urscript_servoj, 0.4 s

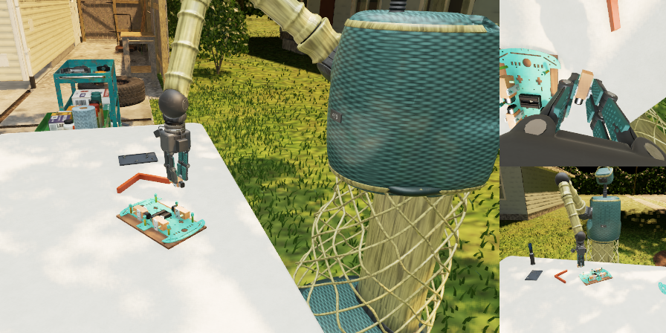R joints 132 15 16 117 -53 -28 -61, 645 -175 87, 0 1 -100, -93 -37 0, 24. Torso joints 630. Base. Camera 777 937 599, -29 -87 -40, -95 31 3
servoj([2.3119, 0.2616, 0.2873, 2.0459, -0.9280, -0.4837, -1.0689])
rq_move(200)
set_torso([0.630])
set_base([0.000, 0.000, 0.0000])

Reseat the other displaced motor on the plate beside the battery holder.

servoj([2.3537, 0.2923, 0.1891, 2.0517, -0.8479, -0.4635, -0.9298])
rq_move(223)
set_base([0.000, 0.000, 0.0001])
